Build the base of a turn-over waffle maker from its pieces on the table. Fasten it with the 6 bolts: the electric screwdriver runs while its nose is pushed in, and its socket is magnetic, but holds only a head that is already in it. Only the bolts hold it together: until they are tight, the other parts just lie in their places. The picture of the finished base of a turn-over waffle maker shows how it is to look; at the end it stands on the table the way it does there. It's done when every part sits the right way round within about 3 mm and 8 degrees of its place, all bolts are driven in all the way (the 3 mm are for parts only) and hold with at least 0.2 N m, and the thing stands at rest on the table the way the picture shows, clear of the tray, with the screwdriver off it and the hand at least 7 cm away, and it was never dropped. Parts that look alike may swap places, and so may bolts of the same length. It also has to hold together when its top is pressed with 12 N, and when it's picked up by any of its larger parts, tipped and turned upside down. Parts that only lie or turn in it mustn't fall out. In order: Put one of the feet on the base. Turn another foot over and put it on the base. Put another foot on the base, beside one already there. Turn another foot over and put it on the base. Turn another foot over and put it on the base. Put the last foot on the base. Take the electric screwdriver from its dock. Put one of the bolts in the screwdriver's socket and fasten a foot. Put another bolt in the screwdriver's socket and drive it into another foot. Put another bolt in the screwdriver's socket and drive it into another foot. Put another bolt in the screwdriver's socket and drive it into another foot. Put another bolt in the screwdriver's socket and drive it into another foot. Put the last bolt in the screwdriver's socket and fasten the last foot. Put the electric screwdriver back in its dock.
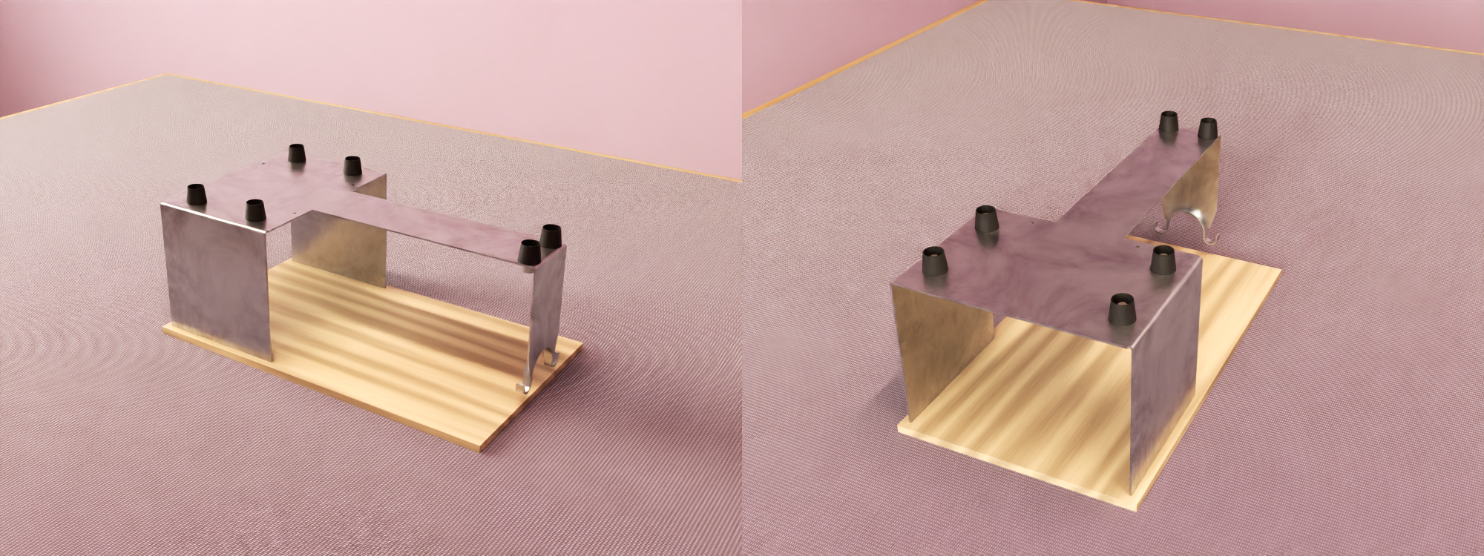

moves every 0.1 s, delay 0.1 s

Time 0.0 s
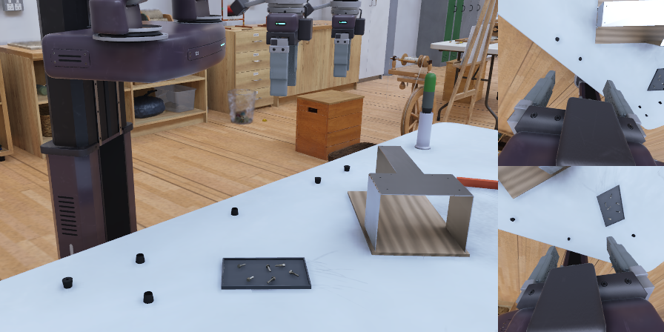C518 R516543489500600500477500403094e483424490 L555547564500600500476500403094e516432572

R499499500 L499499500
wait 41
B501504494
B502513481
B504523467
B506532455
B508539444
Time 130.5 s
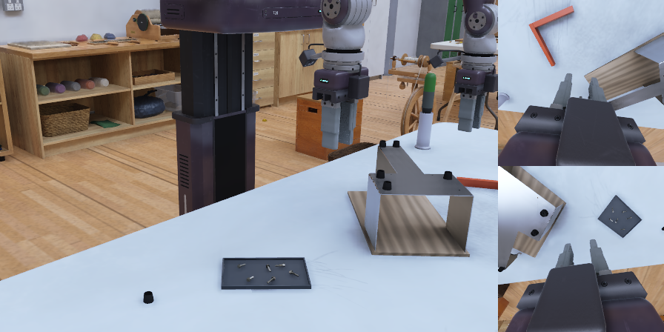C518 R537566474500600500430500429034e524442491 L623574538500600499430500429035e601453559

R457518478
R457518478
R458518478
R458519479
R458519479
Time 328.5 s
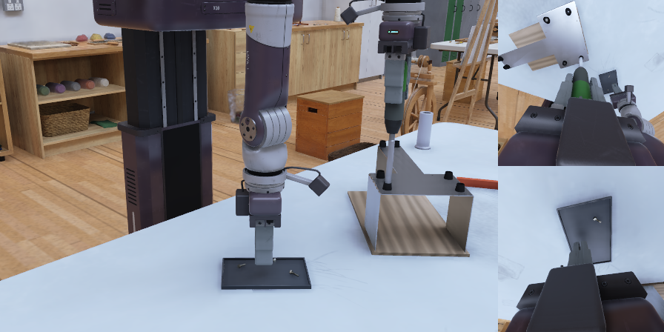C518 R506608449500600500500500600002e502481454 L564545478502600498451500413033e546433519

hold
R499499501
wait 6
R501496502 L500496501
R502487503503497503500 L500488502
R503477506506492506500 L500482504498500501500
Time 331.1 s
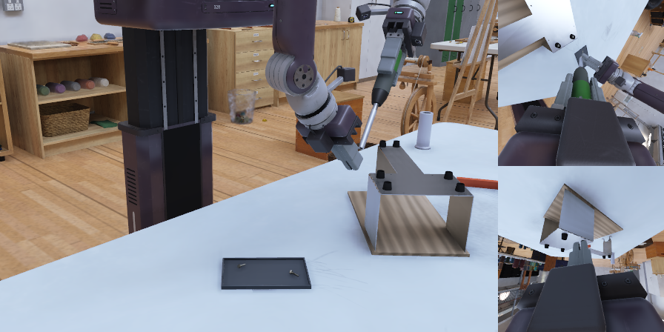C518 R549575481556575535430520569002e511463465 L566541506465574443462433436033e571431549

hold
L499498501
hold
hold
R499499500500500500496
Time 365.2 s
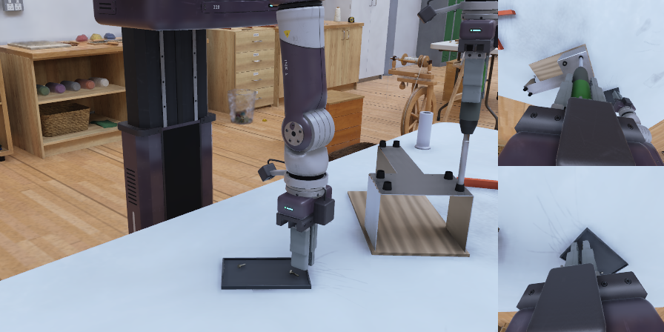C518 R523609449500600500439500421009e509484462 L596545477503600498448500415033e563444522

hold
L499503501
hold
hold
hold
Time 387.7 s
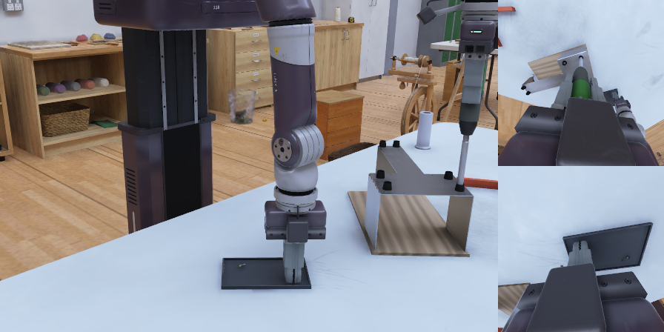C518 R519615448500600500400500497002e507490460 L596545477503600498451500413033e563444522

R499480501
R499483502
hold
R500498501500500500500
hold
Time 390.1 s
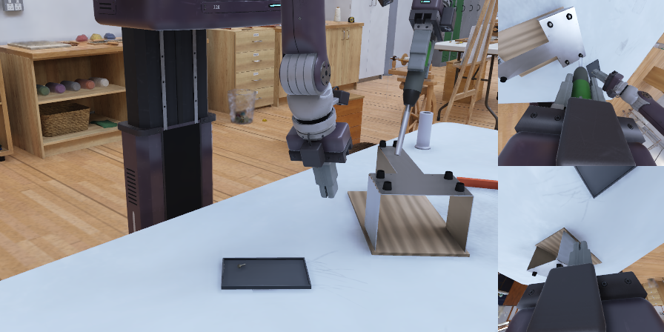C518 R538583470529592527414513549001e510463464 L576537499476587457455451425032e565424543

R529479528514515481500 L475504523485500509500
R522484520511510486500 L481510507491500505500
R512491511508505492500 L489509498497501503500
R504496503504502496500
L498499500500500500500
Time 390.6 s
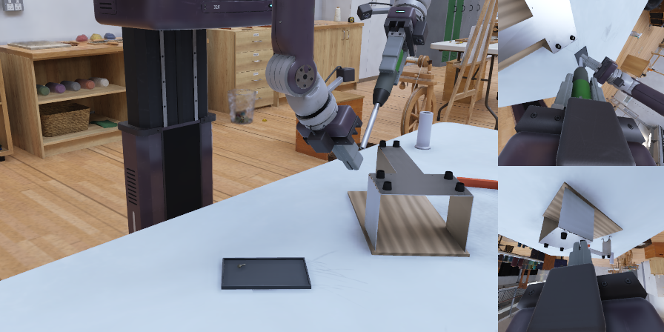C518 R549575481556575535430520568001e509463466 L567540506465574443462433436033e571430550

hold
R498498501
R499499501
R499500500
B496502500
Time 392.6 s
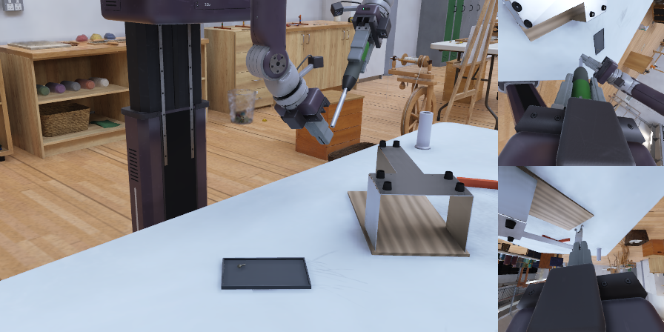C518 R542575523557574536430521569001e502464509 L560540548466575443462433436033e564431592

hold
hold
R500500499
hold
hold
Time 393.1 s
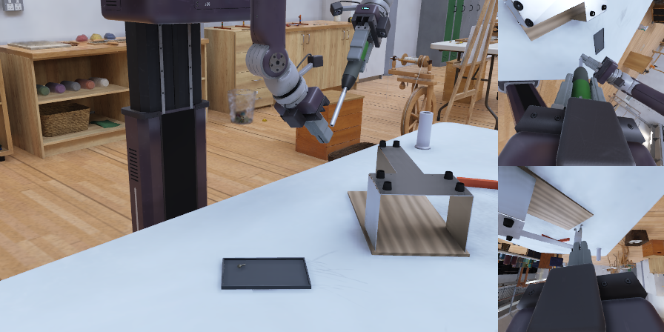C518 R542575524557574535430521569001e502464509 L559540549466574443462433436033e564430593

hold
hold
hold
hold
hold
hold
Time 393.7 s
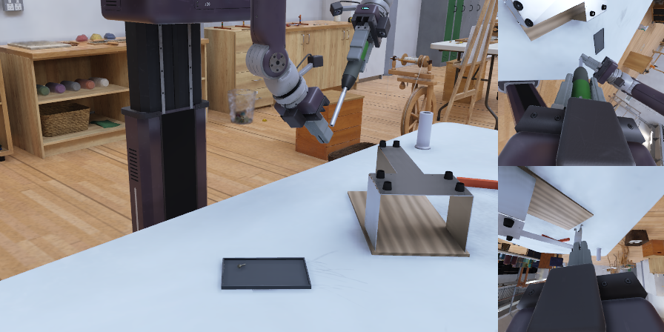C518 R542575524557574535430521569001e502464509 L559540549466574443462433436033e564430593

hold
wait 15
L498500500
L498502499
R499498500 L497502498
L497501498
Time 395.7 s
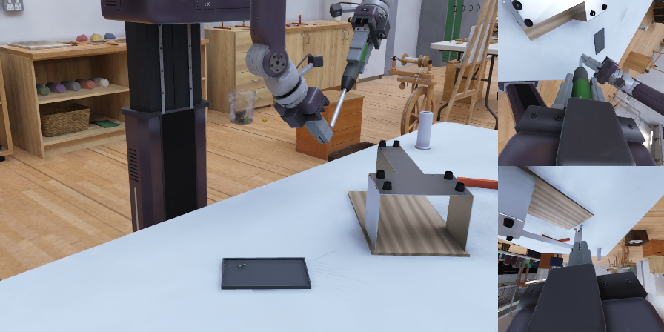C518 R542575524557574535430521569001e502464509 L559541549466574443462433436033e564431592

L498501499
L498501499
hold
R499499501 L498499500
hold
hold
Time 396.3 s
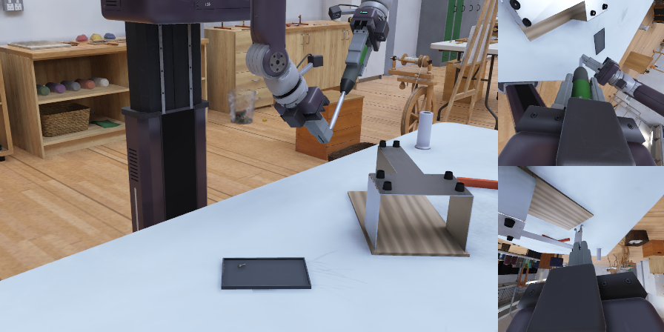C518 R542575524557574535430521569001e502463509 L558542548466574443462433436033e564432591

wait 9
L498500500
L498501499
L498501498
L497502497
hold
hold
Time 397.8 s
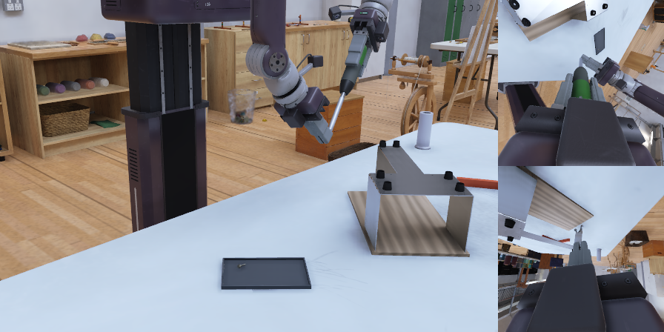C518 R542575523557575535430521569001e502463509 L558543547466574443461433436033e564433590

L498501499
hold
L498500500
L499498501
L499497502
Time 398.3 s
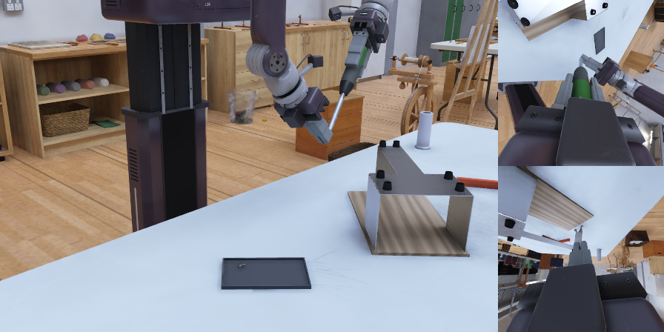C518 R542575523557575535430521569001e502463509 L558543547465574443462433436033e564433590

L499497501
hold
hold
hold
hold
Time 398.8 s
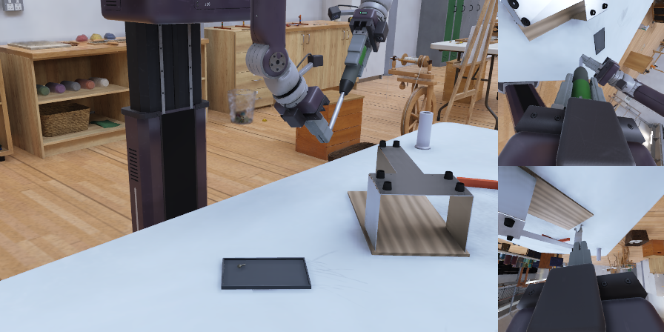C518 R542575524557574535430521569001e502463509 L558543548466574443462433436033e564432591

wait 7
L500498501
hold
hold
hold
hold
hold
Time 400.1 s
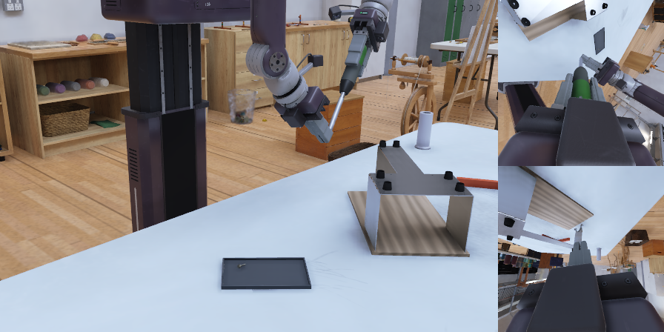C518 R542575524557574535430521569001e502463509 L558543548465574443462433436033e564433591

hold
hold
hold
hold
hold
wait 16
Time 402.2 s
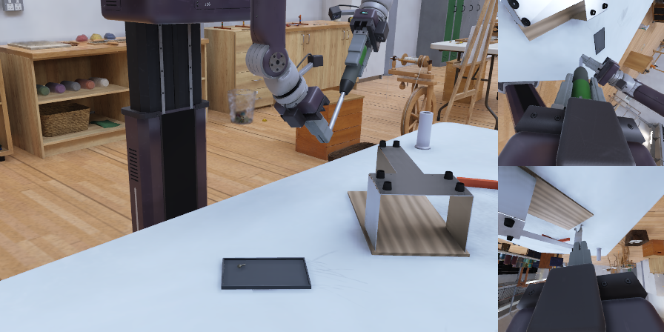C518 R542575524557574535430521569001e502463509 L558543548465574443462433436033e564432591

hold
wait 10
L500497502
L500496503
L500496502
L499496501
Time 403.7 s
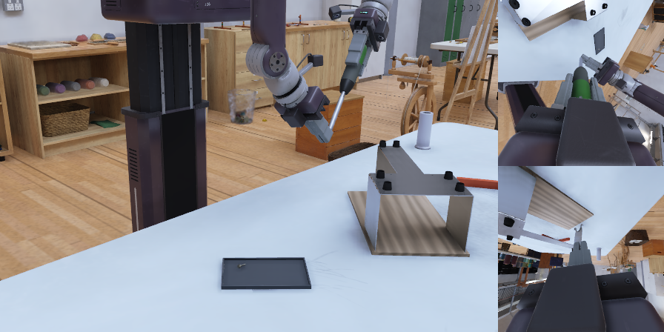C518 R542575524557574535430521569001e502463509 L558542548465574443462433436033e564432591

L498498500
hold
L498500499
L498500499
R499499501 L498500500
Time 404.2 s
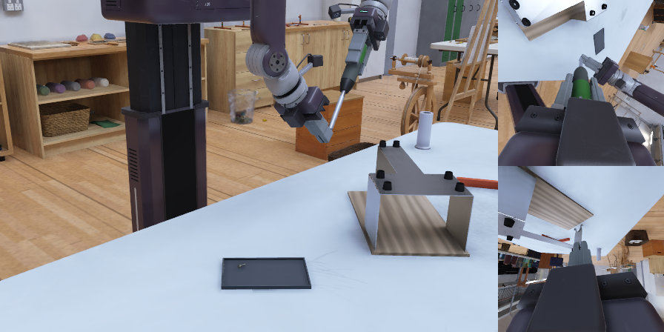C518 R542575524557574535430521569001e502463509 L558542548466574443462433436033e564432591

hold
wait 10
L499498501
L500497502
L500497502
hold
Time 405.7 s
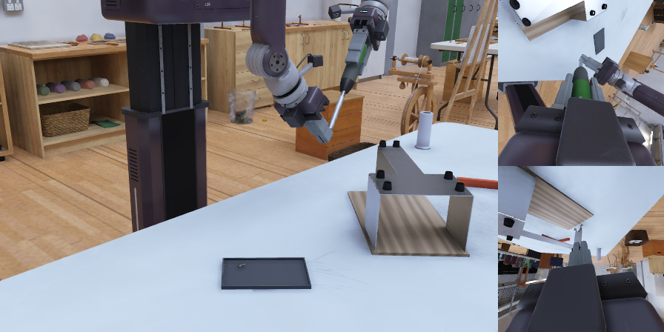C518 R542575524557574535430521569001e502463509 L558542548466574443462433436033e564432591

L498499501
L498499500
L498500499
L498500499
L498500500
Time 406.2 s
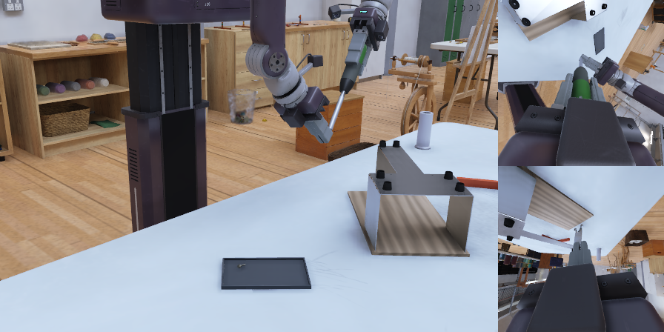C518 R542575524557574535430521569001e502463509 L558542548466574443462433436033e564432591

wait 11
L499498501
L499497502
L500497502
hold
L499498501
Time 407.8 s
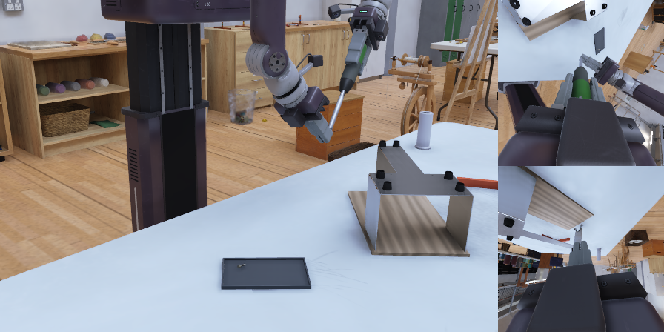C518 R542575524557574535430521569001e502463509 L558542548466574443462433436033e564432591

L498499500
L498500500
L498500500
hold
L499499500
hold
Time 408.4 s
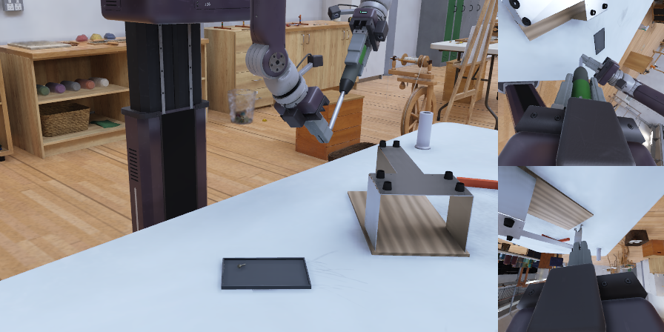C518 R542575524557574535430521569001e502463509 L558542548466574443462433436033e564432591

hold
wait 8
L498499499
L498500499
L497501498
L497502498
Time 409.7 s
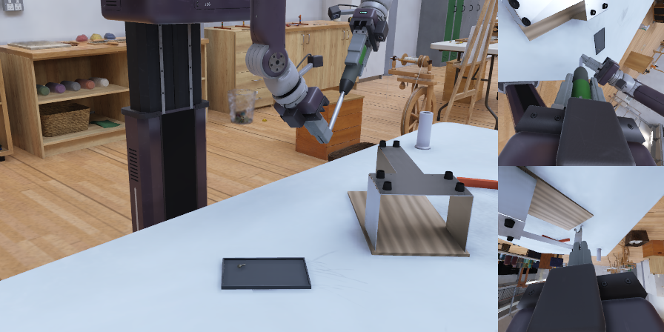C518 R542575523557575535430521569001e502463509 L558542548466574443462433436033e564432591

L497502498
hold
hold
hold
L498499500
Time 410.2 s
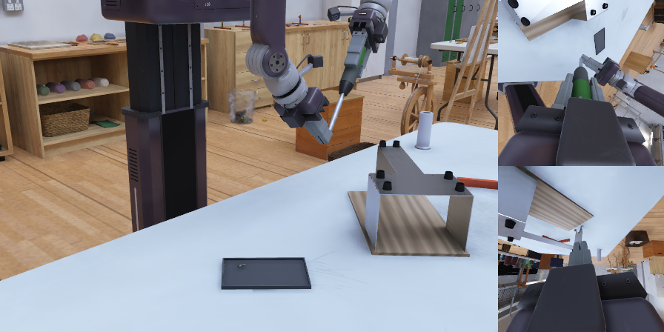C518 R542575523557575535430521569001e502463509 L558543547466574442462433436033e564433590

L499497501
L499497501
L499497501
hold
hold
hold
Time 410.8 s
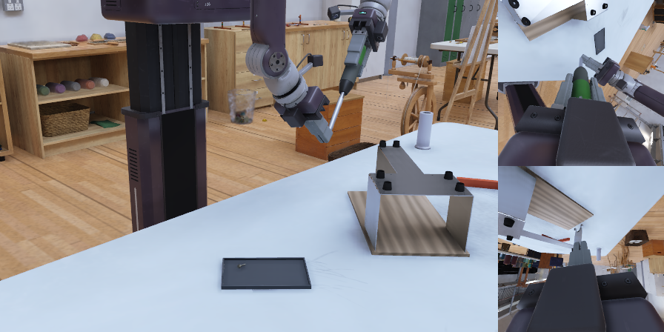C518 R542575524557574535430521569001e502463509 L558543548466575443461433436033e563432591

hold
hold
hold
hold
hold
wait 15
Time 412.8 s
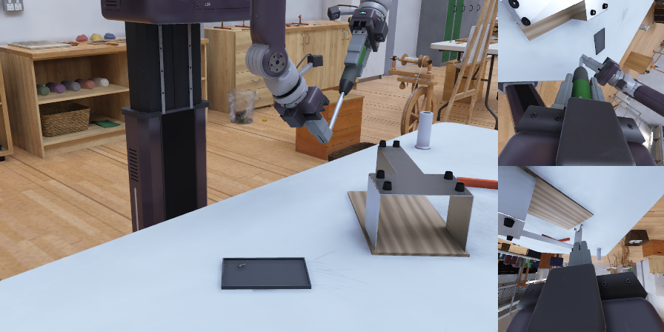C518 R542575524557574535430521569001e502463509 L558543548466575443461433436033e563432591

hold
hold
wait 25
R499500501500500500514
R499500501500500500509
hold
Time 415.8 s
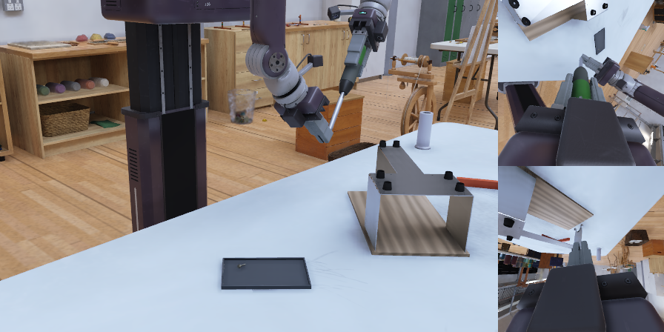C518 R542575524557574535430521569015e502463509 L558542548466575443461433436033e563432591

hold
hold
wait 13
R496498497499499500500 L501497502500500500500
R488495490498498499500 L503494503502500498500
R481497481493491497500 L505493504504500497500
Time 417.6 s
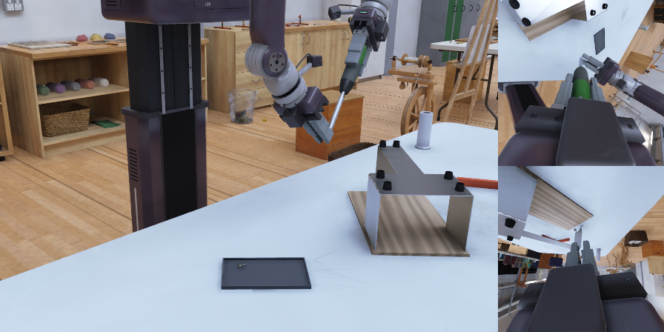C518 R541575523557575535430521568010e501463508 L559542548466575443461434436033e564432591

R478503474483479494500 L505492503505500497500
R478510470476469492500 L508493502506500496500
R480513470474465492500 L510495500509500494500
R481514471475464492500 L512496499512499492500
R481514472475464492500 L513496499513499492500
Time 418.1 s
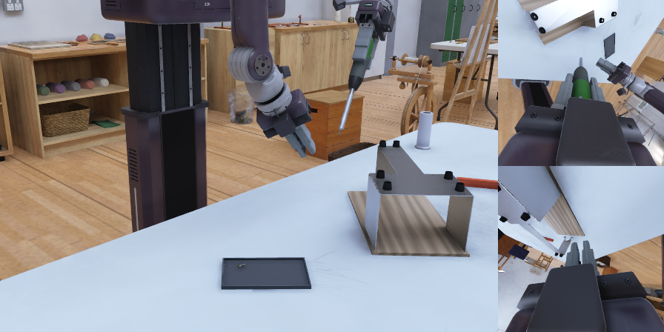C518 R530579508550580533413547516010e493464500 L563539549474585454456447427033e560426591

R480515472476463493500 L513495499512500492500
R480515472477462494500 L513495498512500492500
R481514471478462494500 L513495498512500491500
R481514471478461494500 L513495499512500491500
R481514472479460494500 L513494499512499492500
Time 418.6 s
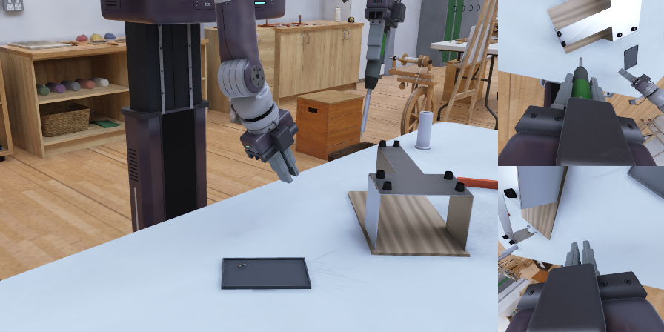C518 R519587492539587529438548438010e485470494 L571538548489596476450474418032e555421585

R481514472481460494500 L513494499512499492500
R481514472482460495500 L512497499510500492500
R481513471482459496500 L509499499508500494500
R481513471483459496500 L506501500506500496500
R481513471484458496500 L504503501504500497500
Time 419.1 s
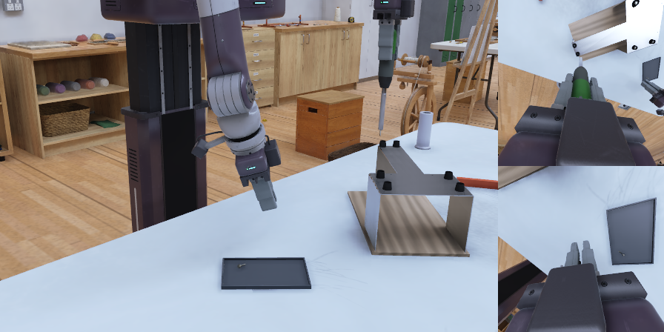C518 R509595476528593524507523403010e479478491 L577536546502600494448496414033e551421579

R482514472485458497500 L502504501502500498500
R483517473487459497500 L501501501501500499500
R485520478490466498500
R491521487493480499500
R496517496496492500500
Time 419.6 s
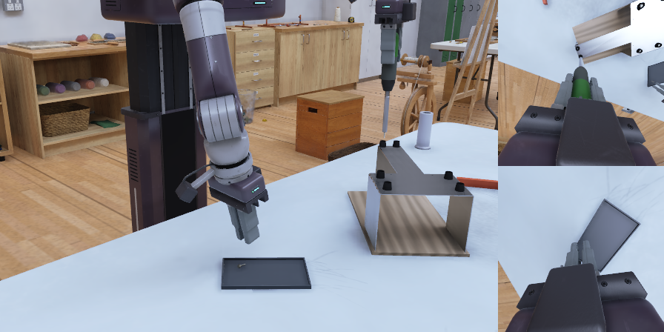C518 R500605462518596520570501428010e473492489 L578538546504600498448500414033e551422577

R499509500
hold
hold
hold
hold
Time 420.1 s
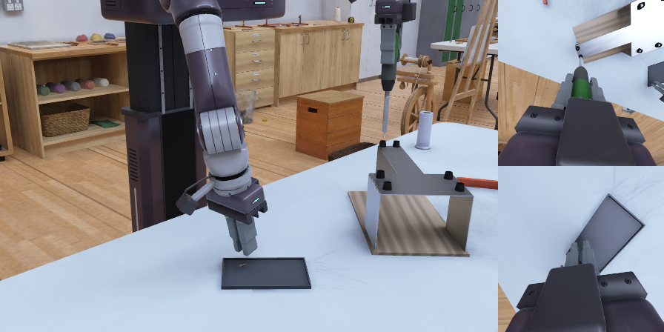C518 R499608461517597518572500431010e473498490 L578538546504600498448500414033e551422577

hold
hold
hold
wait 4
L499501502
L499503502
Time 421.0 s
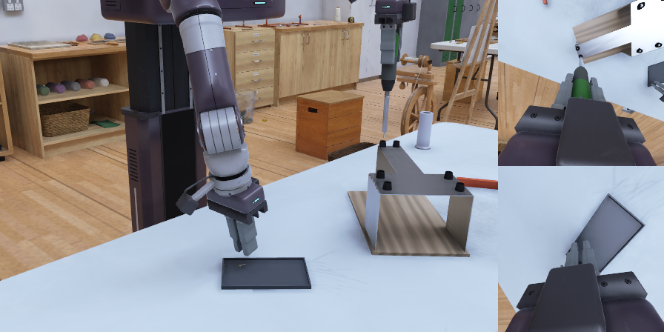C518 R499608461517597518572500431010e473498490 L578538546504600498448500414033e551422577

L499504502
L499504501
L499504501
L500503501
L500501501
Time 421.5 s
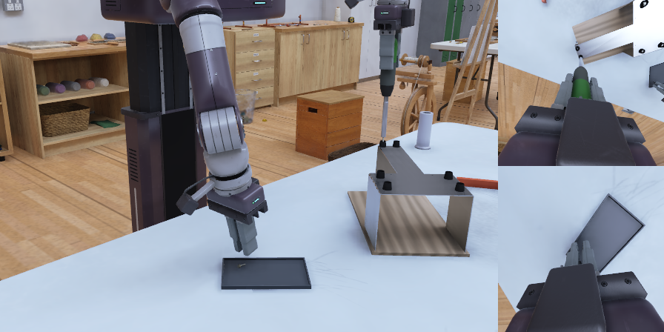C518 R499608461517597518572500431010e473498490 L578541546504600498448500414033e552424576

L500500501
hold
hold
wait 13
L500498502
L500497502
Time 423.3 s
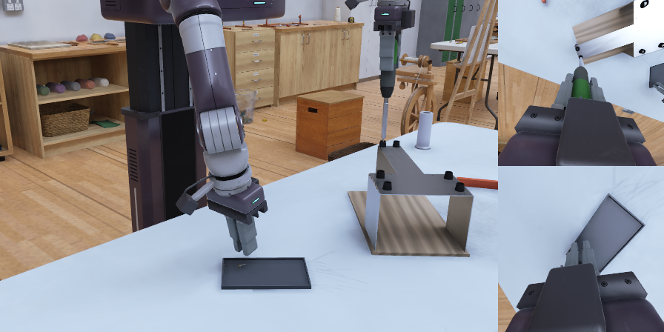C518 R499608461517597518572500431010e473498490 L578542546504600498448500414033e552425576

hold
hold
L499499502
L499500502
hold
L500499501
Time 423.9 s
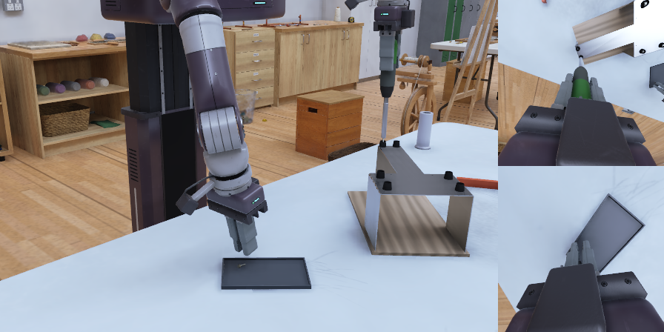C518 R499608461517597518572500431010e473498490 L578542547504600498448500414033e552425576

hold
hold
hold
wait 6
L499500502
L500501502
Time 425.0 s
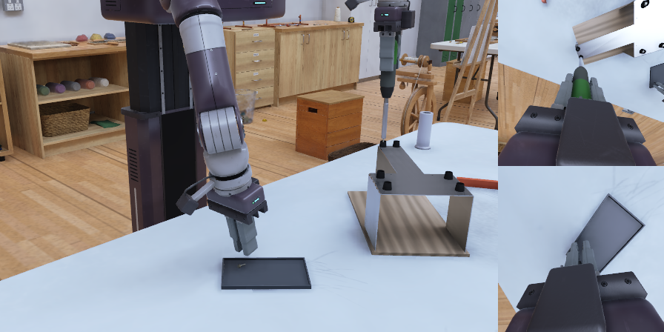C518 R499608461517597518572500431010e473498490 L578542546504600498448500414033e553425576

L500501502
L500501501
hold
L499500501
hold
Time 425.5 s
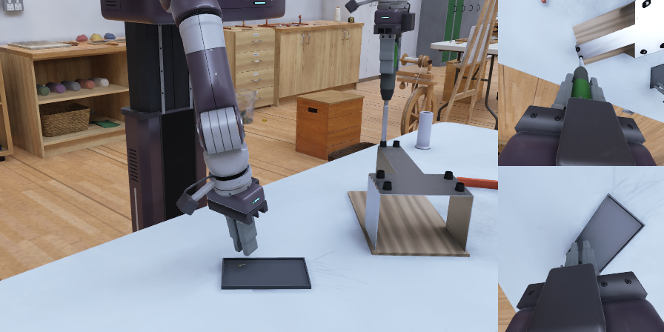C518 R499608461517597518572500431010e473498490 L578543547504600498448500414033e553426575

L499500502
hold
hold
hold
hold
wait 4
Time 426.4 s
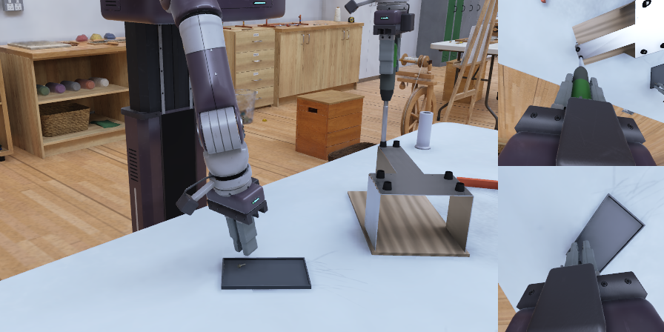C518 R499608461517597518572500431010e473498490 L578544547504600497448500414033e553426575

hold
L499499501
L498499500
L497499500
hold
L499499502
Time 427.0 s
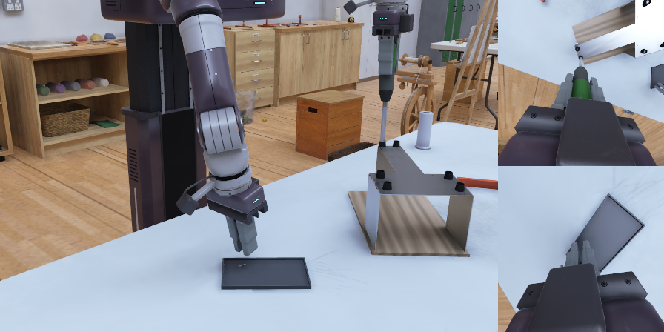C518 R499608461517597518572500431010e473498490 L577544546504600498448500414033e553426575

L500499503
L501499503
L502498502
L502498501
L501499500
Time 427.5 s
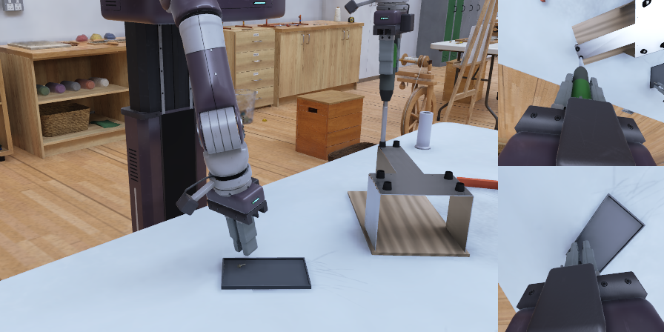C518 R499608461517597518572500431010e473498490 L578544547503600497448499414033e553426575

L500499499
L499499499
L498498500
L498498501
L499499502
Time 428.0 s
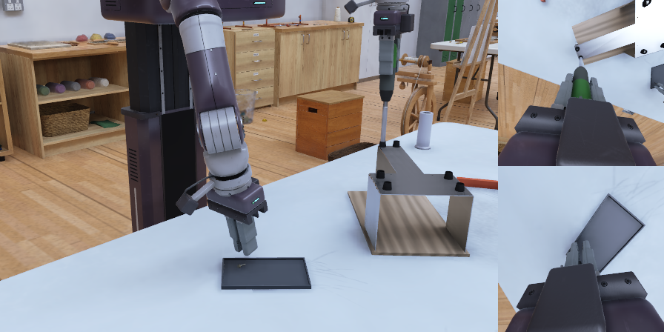C518 R499608461517597518572500431010e473498490 L578544546504600498448500414033e553426575

L500499503
hold
hold
L500499501
hold
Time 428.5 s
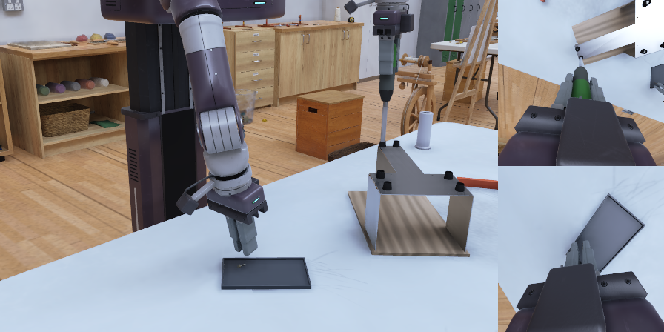C518 R499608461517597518572500431010e473498490 L578544546504600498448500414033e553426575

hold
hold
hold
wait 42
R500500501
R500505500
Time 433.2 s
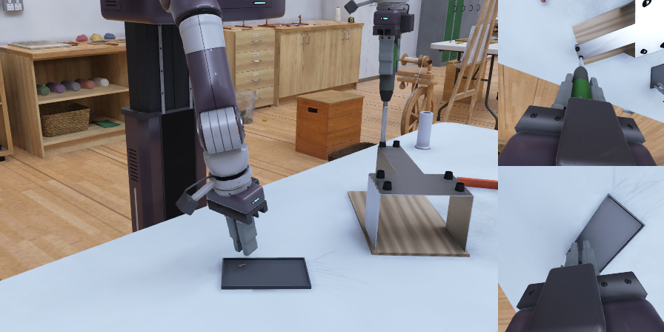C518 R499609461517597518572500431010e473498490 L578544546504600498448500414033e553426575

R500510499500499500500 L500500501
R500510500 L500501501
R499507501 L500502501
R500505501 L500503501
R500503501 L500503502
